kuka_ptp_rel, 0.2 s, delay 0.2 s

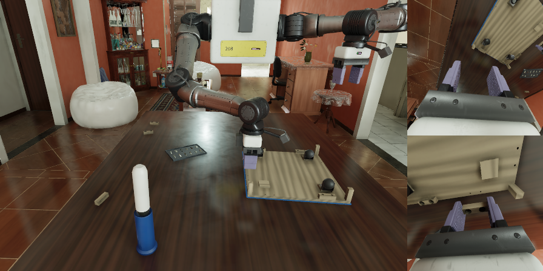R joints 55 8 -68 66 -128 88 -34, 576 -23 75, 0 0 -100, 100 -8 0, 46. L joints 101 61 -102 118 94 -86 -110, 453 299 320, 0 0 -100, 26 -97 0, 55. Torso joints 385. Base. Camera 1295 -165 466, -92 -1 -39, -1 100 1

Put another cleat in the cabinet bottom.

R: PTP_REL {A1 -0.07, A2 -0.16, A3 -0.13, A4 -0.46, A5 -0.03, A6 -0.37, A7 -0.14}
R: GRIP(35.8)
L: PTP_REL {A1 0.01, A2 0.02, A3 0.00, A4 -0.05, A5 0.00, A6 -0.03, A7 -0.07}
